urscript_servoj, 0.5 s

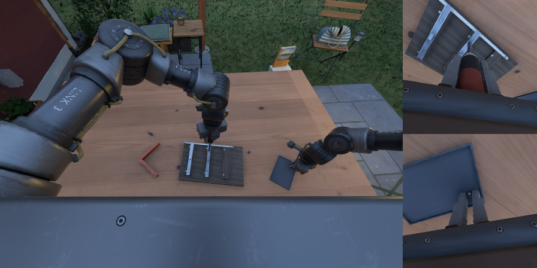R joints 69 61 -124 103 -37 -26 -111, 363 -455 17, 9 -6 -99, 82 -56 11, 11. L joints 90 -10 -119 89 -62 0 29, 439 -40 153, 1 0 -100, 34 -94 0, 31. Torso joints 838. Base. Head 0 60. Camera 116 0 756, 50 0 -87, 0 -100 0
servoj([1.2080, 1.0709, -2.1604, 1.8034, -0.6525, -0.4515, -1.9295]) # right
rq_move(231) # right
servoj([1.5733, -0.1819, -2.0683, 1.5482, -1.0779, 0.0045, 0.5116]) # left
rq_move(182) # left
set_torso([0.838])
set_base([0.000, 0.000, 0.0000])
set_head([-0.0015, 1.0476])

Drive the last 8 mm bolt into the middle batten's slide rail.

servoj([1.2225, 1.0580, -2.1521, 1.7179, -0.7063, -0.2776, -1.9507]) # right
rq_move(226) # right
servoj([1.5710, -0.1813, -2.0699, 1.5483, -1.0754, 0.0013, 0.5104]) # left
rq_move(231) # left
set_head([0.0005, 1.0464])
